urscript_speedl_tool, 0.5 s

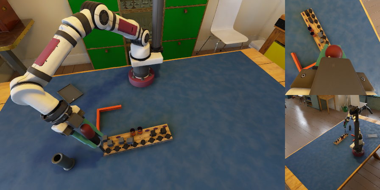R -174 444 175, 46 87 -16, -33 0 -94, 30. Camera 614, -2 77 64, 100 3 0

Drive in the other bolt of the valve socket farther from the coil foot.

speedl(in_tool([-0.007, 0.003, 0.009, 0.00, 0.00, 0.00]), a=5)
rq_move(255)
